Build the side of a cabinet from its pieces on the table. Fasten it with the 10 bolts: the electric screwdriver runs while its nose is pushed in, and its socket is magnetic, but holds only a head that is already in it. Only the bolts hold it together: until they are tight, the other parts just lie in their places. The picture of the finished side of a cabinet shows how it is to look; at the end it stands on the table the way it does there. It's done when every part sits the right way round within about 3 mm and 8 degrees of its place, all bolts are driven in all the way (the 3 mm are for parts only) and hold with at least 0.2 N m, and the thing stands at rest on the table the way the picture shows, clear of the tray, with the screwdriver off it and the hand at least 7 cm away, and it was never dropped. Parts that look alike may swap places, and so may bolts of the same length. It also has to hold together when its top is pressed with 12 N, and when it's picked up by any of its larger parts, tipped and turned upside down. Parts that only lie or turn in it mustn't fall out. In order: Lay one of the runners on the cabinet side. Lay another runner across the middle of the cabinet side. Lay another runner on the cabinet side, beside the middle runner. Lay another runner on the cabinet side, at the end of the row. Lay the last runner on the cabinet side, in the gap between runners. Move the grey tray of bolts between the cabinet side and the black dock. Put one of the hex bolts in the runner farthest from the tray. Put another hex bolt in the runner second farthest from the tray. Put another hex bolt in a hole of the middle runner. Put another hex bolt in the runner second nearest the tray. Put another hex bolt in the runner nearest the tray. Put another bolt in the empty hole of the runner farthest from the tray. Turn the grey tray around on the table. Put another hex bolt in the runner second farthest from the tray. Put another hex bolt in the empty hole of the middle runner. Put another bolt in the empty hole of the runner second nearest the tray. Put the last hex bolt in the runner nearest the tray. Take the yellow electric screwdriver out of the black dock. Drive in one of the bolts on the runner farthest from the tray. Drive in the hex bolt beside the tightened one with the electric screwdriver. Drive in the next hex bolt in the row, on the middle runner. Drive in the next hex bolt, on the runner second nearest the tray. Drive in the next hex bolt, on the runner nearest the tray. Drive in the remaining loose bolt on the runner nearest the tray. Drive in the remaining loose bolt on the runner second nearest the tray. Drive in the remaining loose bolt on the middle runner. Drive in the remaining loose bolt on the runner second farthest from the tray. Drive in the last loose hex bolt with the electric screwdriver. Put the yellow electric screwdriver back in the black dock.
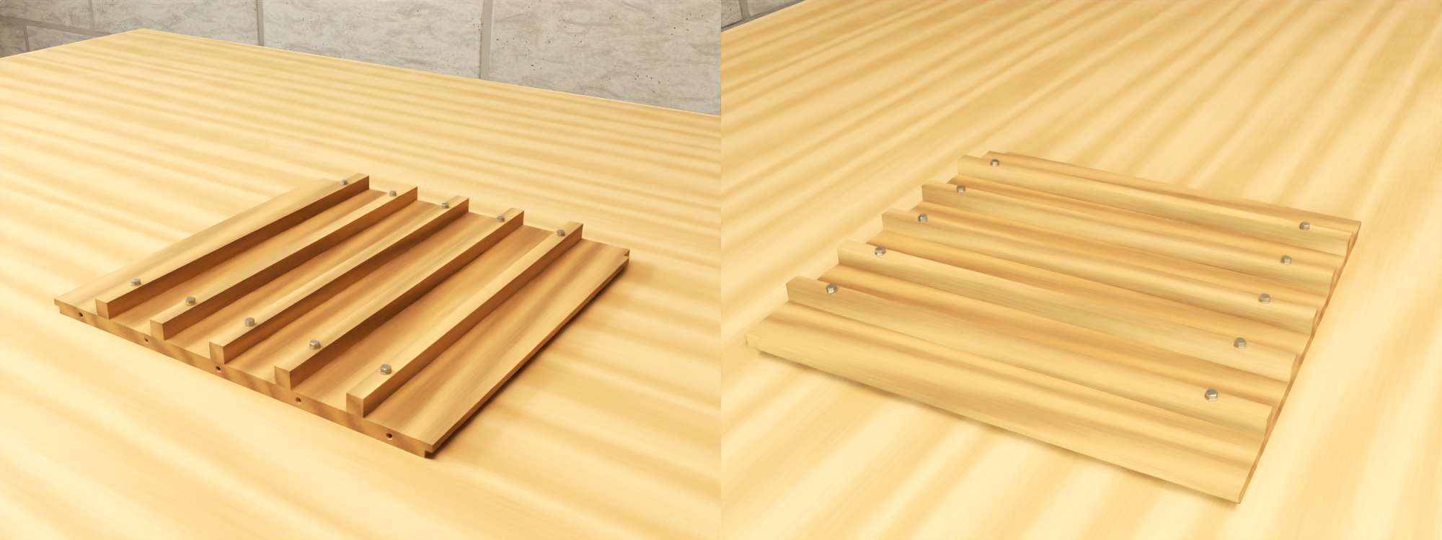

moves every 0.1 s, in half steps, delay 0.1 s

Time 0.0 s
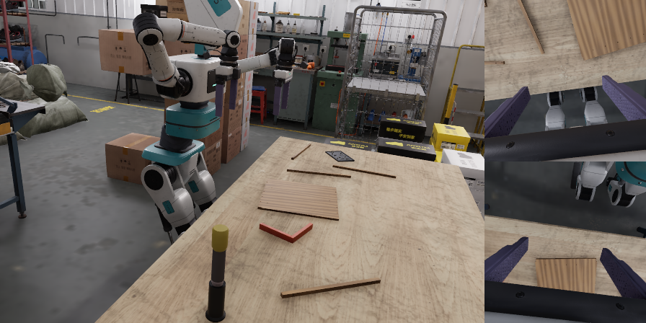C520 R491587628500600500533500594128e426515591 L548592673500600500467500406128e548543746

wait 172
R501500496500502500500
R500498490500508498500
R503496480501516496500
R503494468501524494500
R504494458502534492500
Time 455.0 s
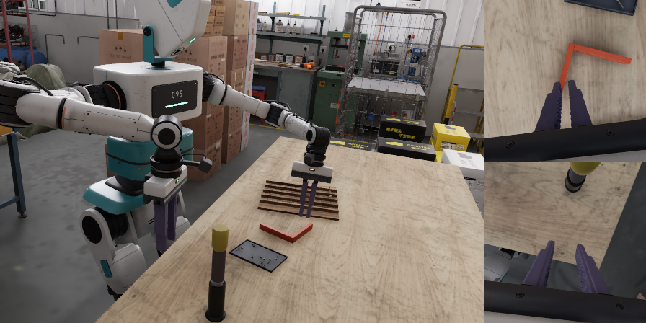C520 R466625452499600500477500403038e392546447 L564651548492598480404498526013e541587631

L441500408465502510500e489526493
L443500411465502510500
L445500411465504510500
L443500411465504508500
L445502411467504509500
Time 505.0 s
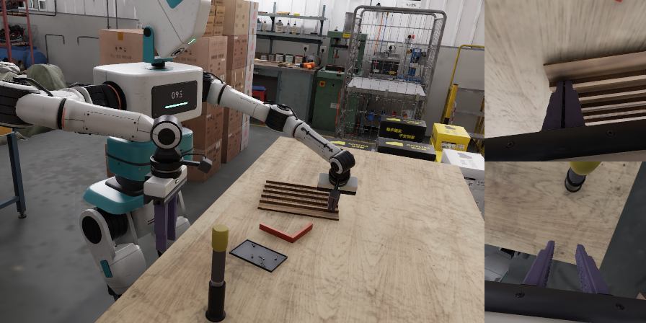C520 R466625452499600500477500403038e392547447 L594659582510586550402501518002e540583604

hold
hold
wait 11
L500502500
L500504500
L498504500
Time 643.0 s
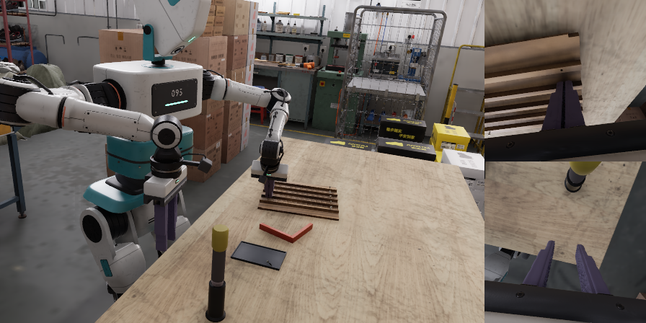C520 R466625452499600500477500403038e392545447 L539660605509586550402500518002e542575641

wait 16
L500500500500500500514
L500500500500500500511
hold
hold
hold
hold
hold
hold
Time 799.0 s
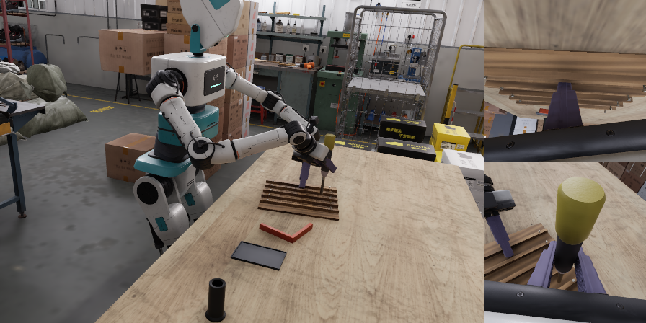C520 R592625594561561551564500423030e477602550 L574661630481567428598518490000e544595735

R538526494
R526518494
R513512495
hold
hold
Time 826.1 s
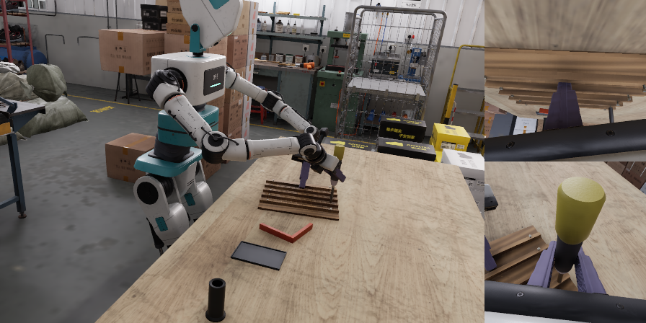C520 R602636601562561550563500423030e487599556 L574661630481567428598517490000e543595735

Re500498498
R501516502
R502516500
hold
hold
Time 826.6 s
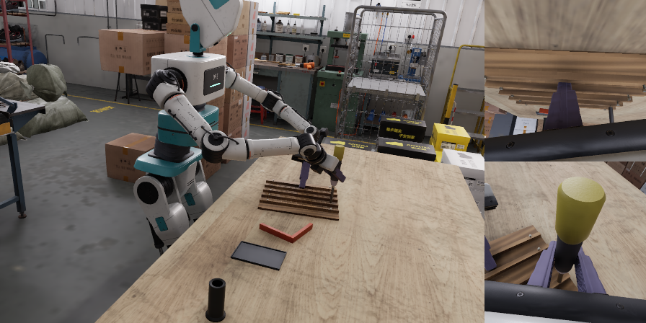C520 R602636601562561550563500423030e487598556 L574661630481567428598517490000e543595735

R501516502
hold
R501516502
hold
R502516500
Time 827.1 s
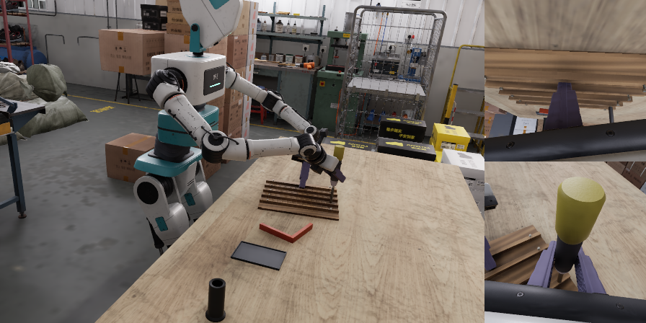C520 R602636601562561550563500423030e487598556 L574661630481567428598517490000e543595735

hold
R501516502
R501518502
hold
hold
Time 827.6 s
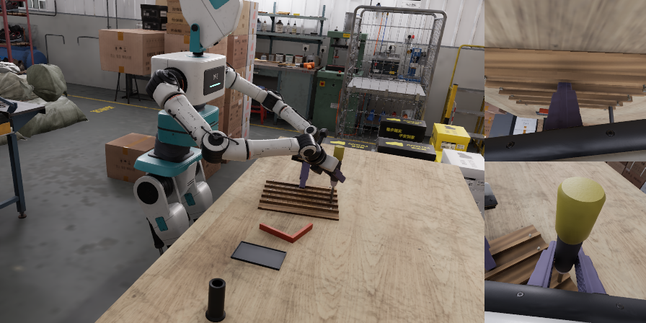C520 R602636601562561550563500423030e487598556 L574661630481567428598517490000e543595735

hold
hold
hold
hold
R502518500
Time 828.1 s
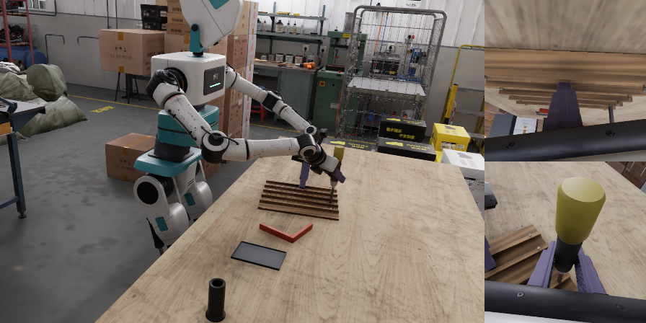C520 R602636601562561550563500423030e487599556 L574661630481567428598517490000e543595735

hold
hold
hold
hold
R501518502
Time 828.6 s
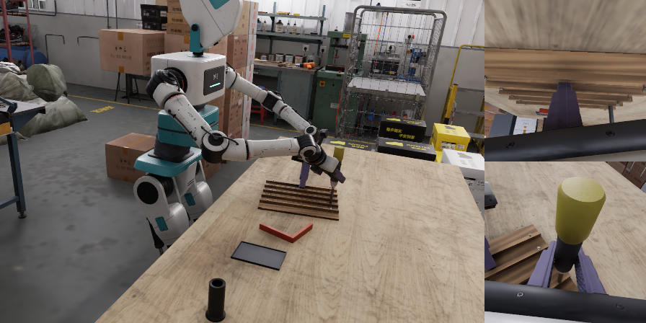C520 R602637601562561550563500423030e487599556 L574661630481567428598517490000e543595735

hold
hold
hold
hold
hold
Re501492494
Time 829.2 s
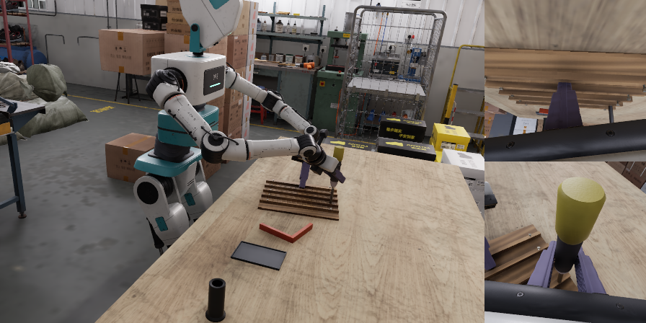C520 R602637601562561550563500423030e487599556 L574661630481567428598517490000e543595735

hold
hold
R502520500
hold
hold
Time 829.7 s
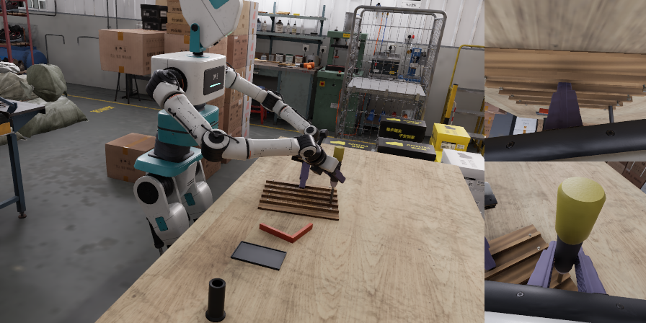C520 R602637601562560550563500423030e487597555 L574661630481567428598517490000e543595735

hold
hold
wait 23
R501516502
R502510500
R502500500
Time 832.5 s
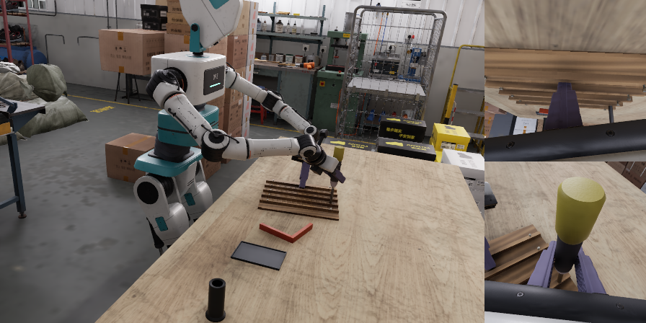C520 R602637601562560550563500423030e487597555 L574661630481567428598517490000e543595735

R502490500
R502486509
R504478519
R503472540
R503480558 L496530507
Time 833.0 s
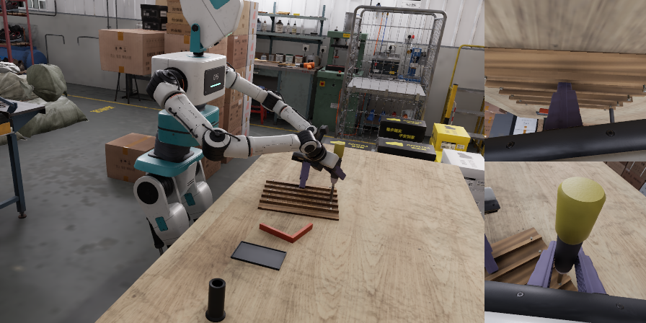C520 R603633604562561550563500423030e488596554 L574661630481567428598518490000e543595735

R507490559
R507492551
R505496532
R503498515
hold
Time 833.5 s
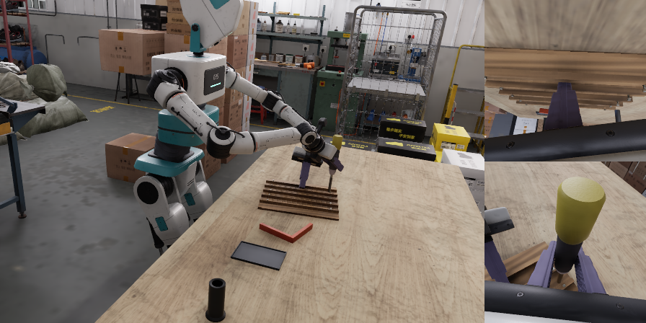C520 R603631617562561550563500423030e491595558 L574661630481567428598518490000e543595735

hold
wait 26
R501500496
R505498489
R506498483
R508500481
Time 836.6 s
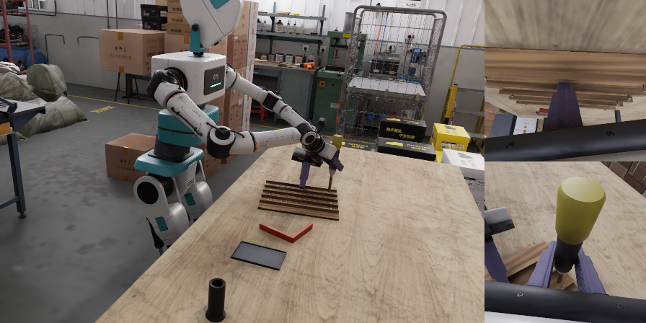C520 R603630616562561550563500423030e491595558 L574661630481567428598518490000e543595735

R508504483
R504508493
R502512499
R502514499
R502510499
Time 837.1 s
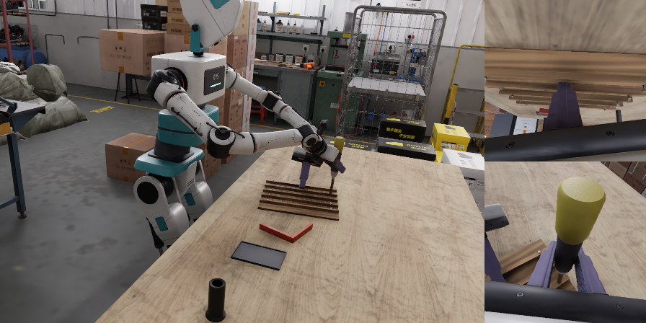C520 R605632613562561550563500423030e491595558 L574661630481567428598518490000e543595735

hold
hold
hold
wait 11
R504500499
hold
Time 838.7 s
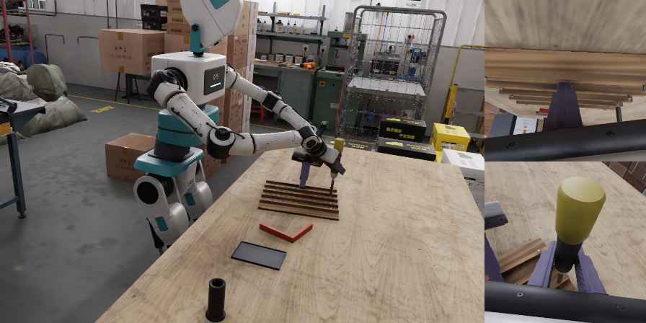C520 R605633613562561550563500423030e491595558 L574661630481567428598518490000e543595735

hold
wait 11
R500502500
hold
R500502500
R500502498
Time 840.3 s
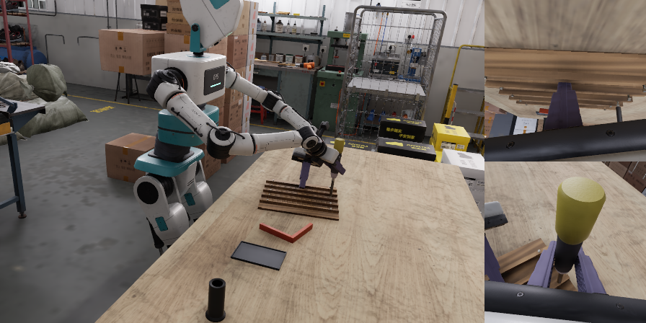C520 R605633613562561550563500423030e491595558 L574661630481567428598518490000e543595735

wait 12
R502502500
R504502501
R504504501
R502504500
R500506500
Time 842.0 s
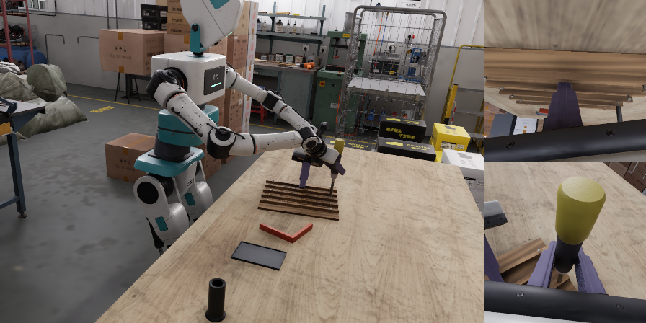C520 R605633613562561550563500423030e491596559 L574661630481567428598518490000e543595735

hold
R500508498
hold
R502510499
hold
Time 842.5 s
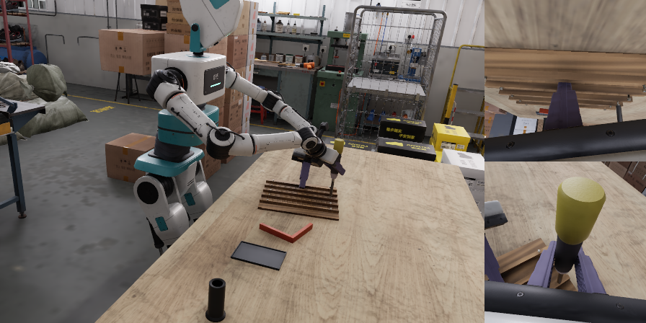C520 R605633613562560551563500423030e491596559 L574661630481567428598518490000e543595735

R502510499
hold
R500512498
hold
hold
hold
